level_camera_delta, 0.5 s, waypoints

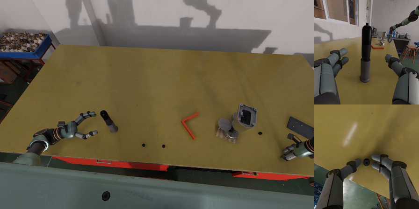R 690 779 179, 0 100 1, 83 0 56, 24, tips 0 -21 145, 12 20 147, -12 20 147. L -328 658 307, 95 -3 33, 33 0 -95, 89, tips 0 54 146, 12 -53 147, -12 -52 147. Base. Camera 799, 0 84 54, 100 0 0

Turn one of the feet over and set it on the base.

R500503500500499501501t500500500i500499500m500500501 L499500500500500500501t500500500i500500500m500500500 B500500500
